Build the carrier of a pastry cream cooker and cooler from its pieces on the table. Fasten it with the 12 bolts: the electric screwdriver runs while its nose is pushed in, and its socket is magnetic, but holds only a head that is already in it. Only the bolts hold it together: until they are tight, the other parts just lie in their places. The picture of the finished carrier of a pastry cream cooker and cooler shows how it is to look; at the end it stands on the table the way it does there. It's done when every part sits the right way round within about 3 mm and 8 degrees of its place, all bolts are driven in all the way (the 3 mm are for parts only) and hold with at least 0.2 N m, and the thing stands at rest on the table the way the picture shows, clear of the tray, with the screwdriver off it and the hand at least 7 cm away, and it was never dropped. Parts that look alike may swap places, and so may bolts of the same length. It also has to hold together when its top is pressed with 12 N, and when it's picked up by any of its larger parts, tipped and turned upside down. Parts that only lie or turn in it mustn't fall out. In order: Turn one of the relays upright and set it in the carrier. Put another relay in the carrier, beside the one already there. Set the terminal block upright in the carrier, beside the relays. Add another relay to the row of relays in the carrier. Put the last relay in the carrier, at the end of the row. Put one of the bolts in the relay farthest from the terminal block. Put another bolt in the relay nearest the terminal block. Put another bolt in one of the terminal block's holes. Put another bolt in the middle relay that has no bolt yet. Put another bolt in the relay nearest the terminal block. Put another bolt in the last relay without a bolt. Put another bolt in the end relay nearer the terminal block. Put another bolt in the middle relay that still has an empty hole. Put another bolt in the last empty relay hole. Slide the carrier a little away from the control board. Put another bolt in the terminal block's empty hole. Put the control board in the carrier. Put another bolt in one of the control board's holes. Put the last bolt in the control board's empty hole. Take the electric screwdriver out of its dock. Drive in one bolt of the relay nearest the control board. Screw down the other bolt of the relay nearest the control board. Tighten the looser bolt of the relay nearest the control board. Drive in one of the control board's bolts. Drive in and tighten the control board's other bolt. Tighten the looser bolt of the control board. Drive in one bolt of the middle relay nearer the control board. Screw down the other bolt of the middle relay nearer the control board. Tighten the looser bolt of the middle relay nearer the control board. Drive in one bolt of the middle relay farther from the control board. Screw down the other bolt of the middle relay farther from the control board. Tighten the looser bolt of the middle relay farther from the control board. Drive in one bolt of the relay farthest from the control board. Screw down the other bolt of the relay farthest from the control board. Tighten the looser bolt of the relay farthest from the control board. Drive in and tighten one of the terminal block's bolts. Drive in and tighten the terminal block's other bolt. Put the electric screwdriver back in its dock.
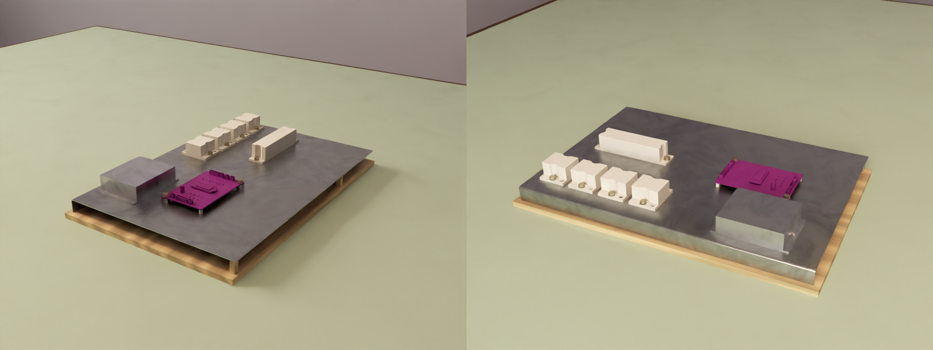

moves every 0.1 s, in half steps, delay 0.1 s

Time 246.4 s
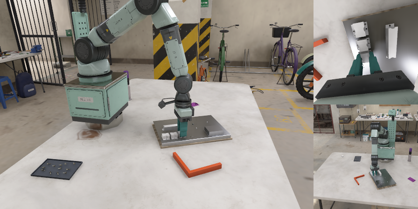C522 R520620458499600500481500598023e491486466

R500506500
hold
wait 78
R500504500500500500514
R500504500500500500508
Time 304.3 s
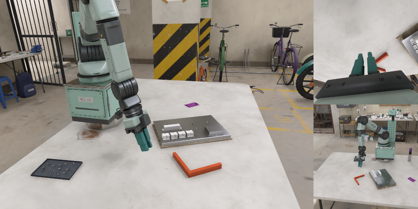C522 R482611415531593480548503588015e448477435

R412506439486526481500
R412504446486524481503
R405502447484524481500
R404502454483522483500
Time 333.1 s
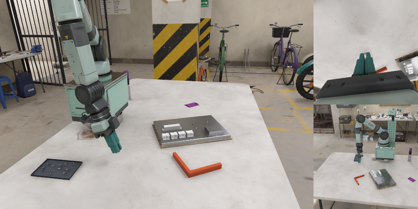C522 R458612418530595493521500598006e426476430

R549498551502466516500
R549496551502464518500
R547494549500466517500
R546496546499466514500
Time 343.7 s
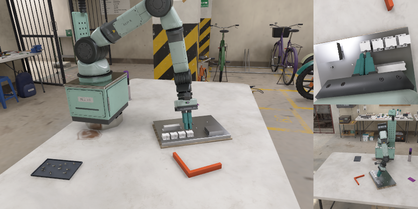C522 R528619467508592461402500481006e498487483

R493504495
R497504497
hold
R501502498
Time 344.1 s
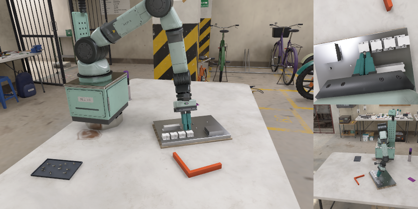C522 R527619466508592461402500481006e498488482

R501502498
hold
R500504500
hold
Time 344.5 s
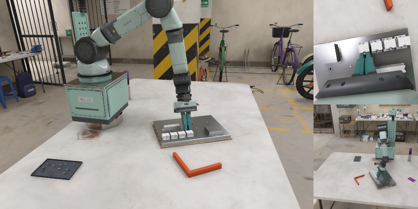C522 R527620466508592461402500481006e499488482

R500504500
R500504500
hold
hold
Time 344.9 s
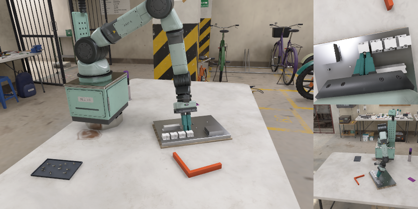C522 R527621466508592461402500481006e499489482

hold
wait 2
Re507498531
hold
hold
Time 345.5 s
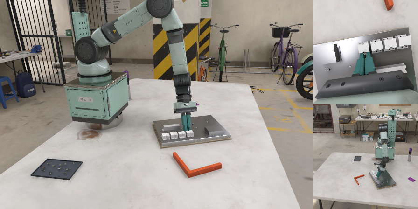C522 R527621466508592461402500481006e499488485

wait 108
R500502500500500500515
R500502500500500500506
hold
hold
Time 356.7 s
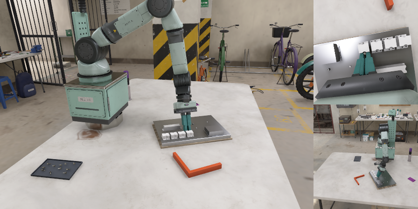C522 R527621466508592461402500481007e500488486

R498502499500500500495
hold
hold
hold
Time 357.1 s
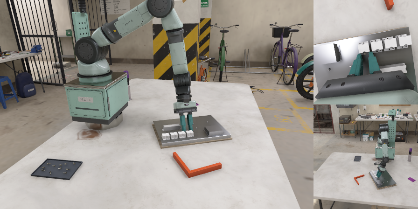C522 R527621466508592461402500481021e500488486

R502502501500500500496
hold
hold
R502496501
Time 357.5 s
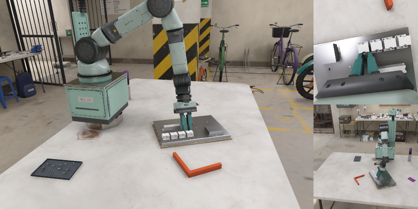C522 R527621466507592461402500481013e500488486

R499490502
R495476502
R490464503502504501500
R480454492506510502500
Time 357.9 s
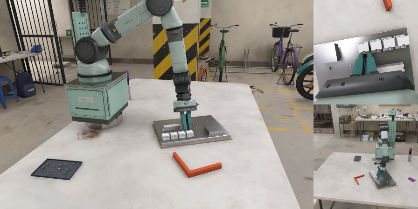C522 R526618466507592461402500481012e498486486

R463452479511516504500
R449452465516522504500
R438452456517528505503
R430448449519530505500
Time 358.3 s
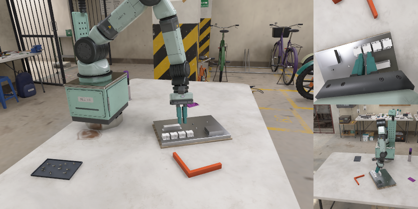C522 R519608462502595468400499492012e489476479

R430446449522530504495
R425450449523532502500
R422456452523530501500
R417460454526528500500
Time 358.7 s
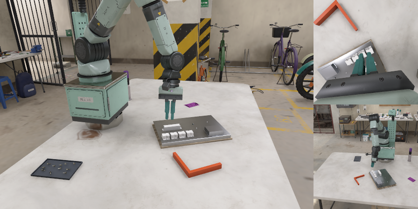C522 R504597452493598483401496514010e471467463

R415466460527528498500
R413472459526526495500
R413478459526524495500
R406482461526524493500
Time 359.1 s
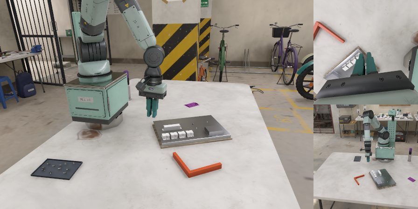C522 R486590443494600503406493533010e447462450

R408484466527522491500
R403488468526522489500
R402492470525520486500
R401496472525520486500e371528484
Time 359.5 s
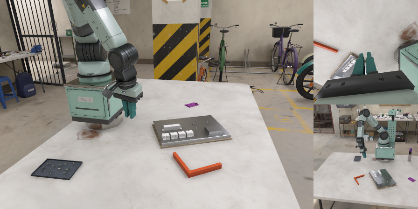C522 R466586435503597523412491547010e422463443

R403498473526520484500
R403504473524522484500
R407512474520524482500
R408518477520526482500
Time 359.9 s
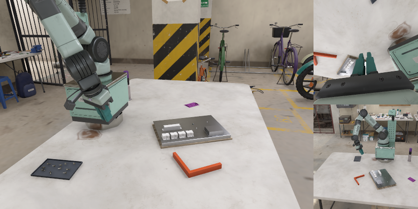C522 R445586429518590538419492558010e395470440

R412522483518526481500
R413528485514528482500
R417536487512528481500
R421542488512528481500
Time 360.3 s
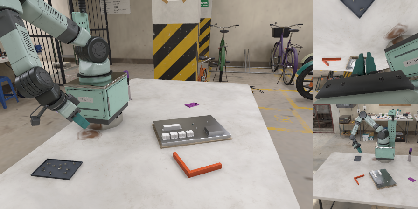C522 R426590425539581544431494572010e374481443

R425544490509530482500
R425546490507532483500
R430548487505532483500
R433550489505532483500
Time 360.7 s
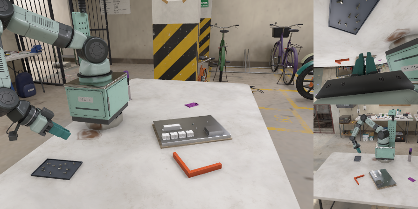C522 R410599423559571538448497585010e356495449

R441544492504528484500
R446540494501524486500
R453536494501520487500
R464536494501516492500
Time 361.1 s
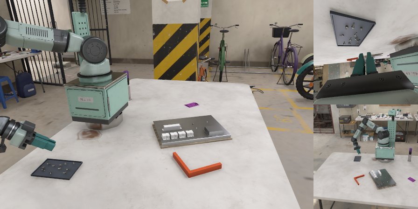C522 R396609421574562526467500594010e345510456

R476536495502510494500
R489530496
R496520499500502500500
R501510498
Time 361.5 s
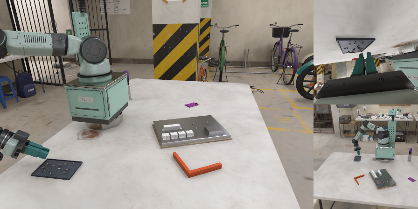C522 R391617420579557521475500597010e341519458

hold
hold
hold
hold
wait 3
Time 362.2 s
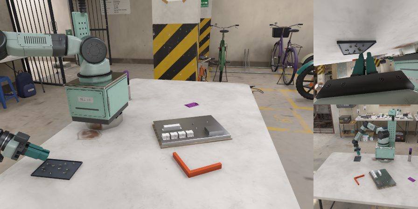C522 R391618419579558520475500597010e341520458

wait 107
R500502500
R500506500
R501514498
R501522498
R503524499
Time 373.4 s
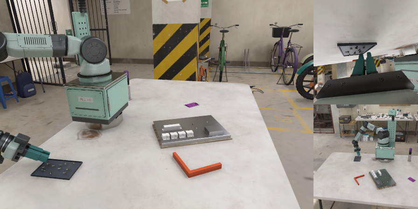C522 R391620419579558520475500597010e341521458

R502520501
R500514500
hold
R500502500500500500497
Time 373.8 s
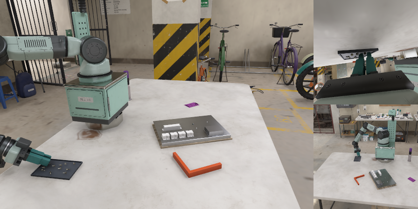C522 R391624419579558520475500597010e341525457

hold
hold
R500500500500500500497
hold
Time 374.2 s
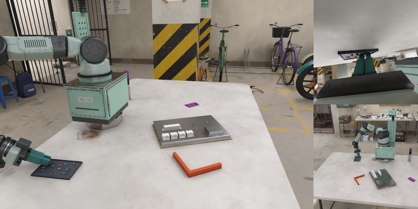C522 R391624419579558520475500597006e341525457

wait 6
Re504496495
hold
hold
hold
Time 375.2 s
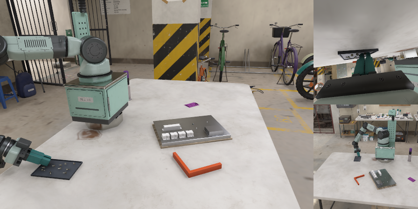C522 R391624419579558520475500597006e342524456

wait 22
R500498500
R500492500
R500484500
R506474500499498504500
R514470501497496507500
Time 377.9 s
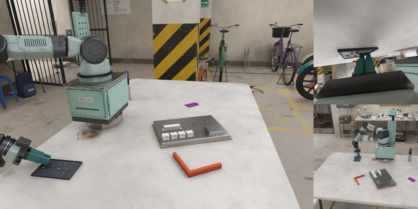C522 R391622419579558520475500597006e342523456

R533474504496492516500
R546480508493488523500
R557486508491484529500
R562490505490484531500
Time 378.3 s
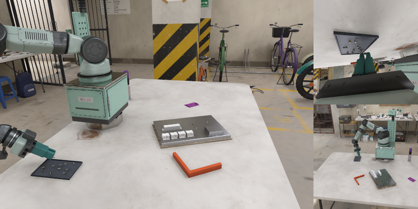C522 R397617420571567522470500595006e346512454

R566488502488484532500
R569486504486482531500
R569488506486480529500
R570490508486480529500
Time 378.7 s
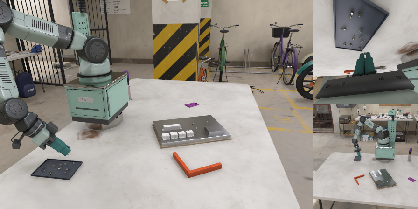C522 R411614421551583523458501591006e360496444

R571490511485478528500
R575490512483476526500
R577490513484474524500
R578492514485472522500
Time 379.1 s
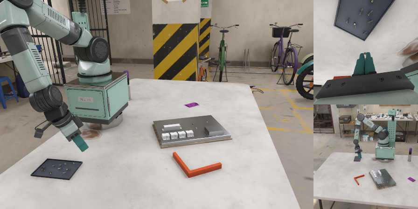C522 R427612423529594519443501582006e386482434

R582494515484470519500
R583494518485470516500
R584496520484468513500
R586498523484466513500
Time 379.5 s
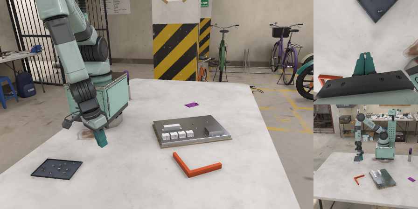C522 R444611426512598512427500569006e418474431

R586498523484466513500
R586498523485466511500
R589500526484466509500
R584502531484466509500
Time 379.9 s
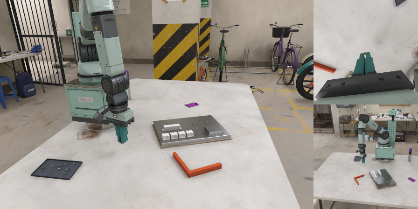C522 R462610431501600502412500548006e450471440

R580502536482466508500
R577502539483466506500
R579502546481466503500
R578502552480466503500
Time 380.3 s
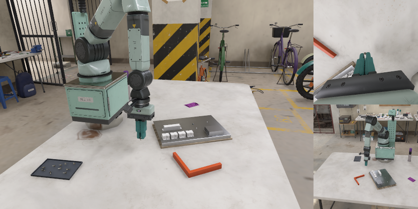C522 R479611438497599489403500525006e475472459

R575504562480468503500
R571504567480470503500
R568506568480472501500
R560510560483474500500
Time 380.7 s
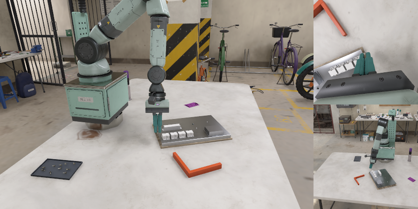C522 R495611451499597474400500502006e492477489

R551512550486478499500
R542512540488482497500
R530520527490486498500
R521526517494490500500
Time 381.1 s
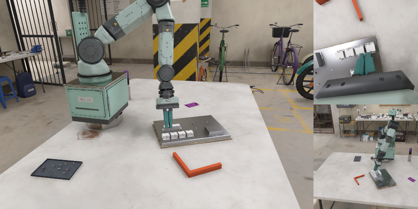C522 R507614462505593464401500485006e498484513

R510522508
R504518501
hold
hold
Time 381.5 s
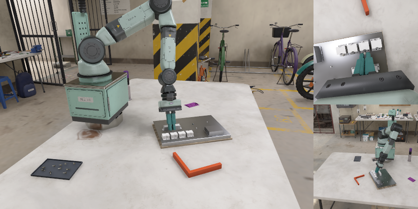C522 R510618464507592462402499481006e500490519

hold
hold
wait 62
R500502496
R500504494
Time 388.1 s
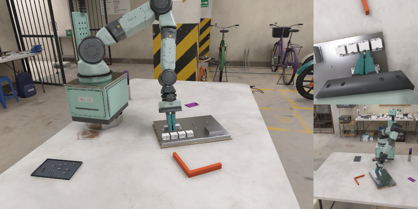C522 R509619464507592462402500481006e500490519

R500504494
R500504496
hold
R500502500
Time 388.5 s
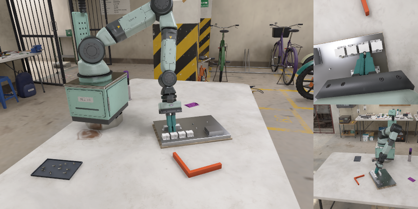C522 R509619462507592462402499481006e501491518

R500502500
R500504500
R500504500
R500504500
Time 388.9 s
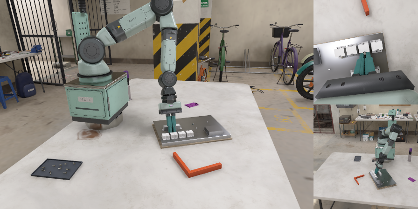C522 R510620462507592462402500481006e501491518

R500506500
hold
R500502500
hold
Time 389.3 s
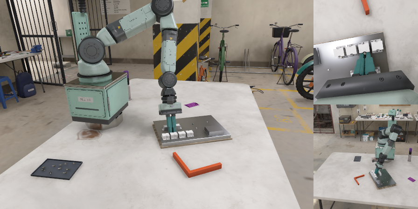C522 R510621462507592462402500481006e502492518

hold
hold
hold
hold
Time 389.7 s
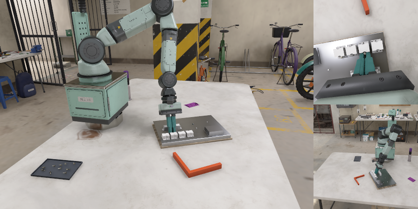C522 R510621462507592462402500481006e502492518

hold
hold
hold
hold
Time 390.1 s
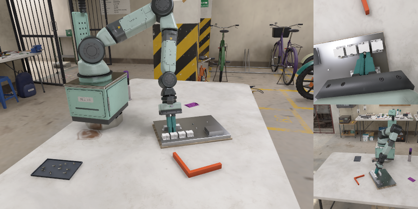C522 R510621462507592462402500481006e502492518

hold
hold
hold
hold
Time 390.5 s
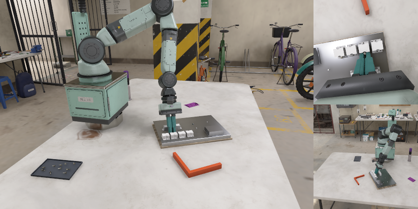C522 R510621462507592462402500481006e502492518

hold
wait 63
R500502500500500500506
hold
hold
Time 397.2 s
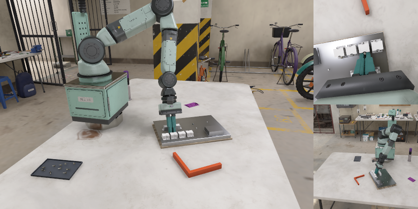C522 R510621462507592462402500481006e502492518

hold
R502500501
R501494503
R499486502
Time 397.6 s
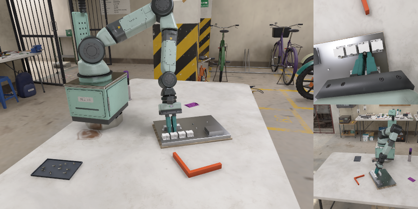C522 R510621463507592462402500481012e502492518

R496476500500498500500
R491468494501494498500
R484468476503488497500
R475474454506480496500e492472443
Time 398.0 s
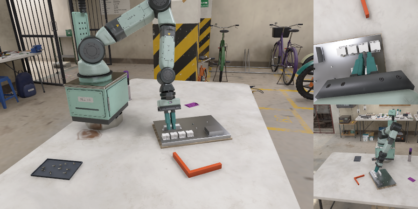C522 R508615462509592463402501478012e499488518

R466482433509474493500
R459484419512468492500
R452486414515466495500
R446488414516466498500
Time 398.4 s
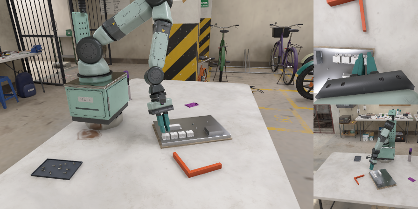C522 R500611447520594473409507458012e498482500

R436492417514470501500
R428494422515472506500
R420498430515474510500e442494396
R411498432516476515500
